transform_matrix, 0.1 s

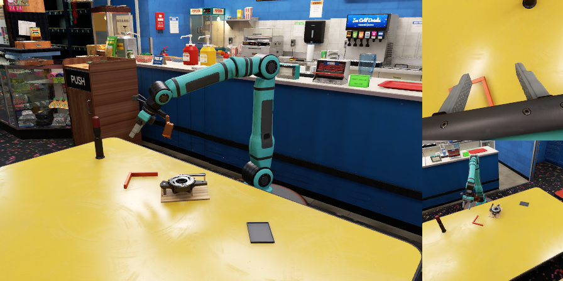R 516 -457 957, 21 -53 -82, -94 -34 -2, 70. Base. Camera 1694 491 1424, -85 -41 -33, -43 90 0
matrix: 0.272 -0.939 0.212 0.516 -0.777 -0.344 -0.528 -0.457 0.568 -0.021 -0.822 0.957; gripper: 0.070
base: 0.000 0.000 0.000

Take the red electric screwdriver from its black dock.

matrix: 0.099 -0.993 0.060 0.503 -0.882 -0.115 -0.456 -0.532 0.460 -0.008 -0.888 0.973
